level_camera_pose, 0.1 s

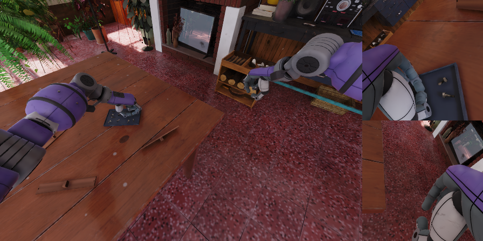R 257 346 412, 0 100 0, -29 0 96, 5, tips 17 33 107, 18 61 108, 7 44 74, -10 40 66. L -219 482 435, 7 100 4, -92 8 -39, 0, tips 18 -40 104, 19 -54 106, 7 -44 66, -10 -41 58. Base. Head -5 50. Camera 479, 0 77 64, 100 0 0
R564586353500600500471500596005t500500500i500500500m500500500r500500500 L445621359507600504408508461000t500500500i500500500m500500500r500500500 B500500500 E500500

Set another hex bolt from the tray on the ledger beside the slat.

Rr500500499 Lt500499500i500502500m500500497r500499498 E499500
